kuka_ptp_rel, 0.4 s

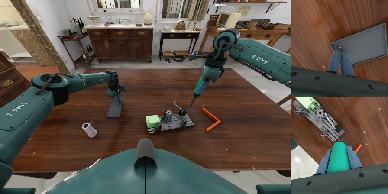R joints 86 52 -74 97 -91 102 -25, 479 -270 270, 1 1 -100, 94 -35 0, 36. L joints 82 17 -115 42 -75 66 -100, 609 205 43, 0 0 -100, -83 56 0, 8. Torso joints 405. Base. Head 0 45. Camera 111 0 575, 71 0 -71, 0 -100 0

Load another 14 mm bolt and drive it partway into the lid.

R: GRIP(0.4)
L: PTP_REL {A1 0.74, A2 1.39, A3 -1.20, A4 2.48, A5 0.58, A6 -1.10, A7 34.94}
L: GRIP(10.8)
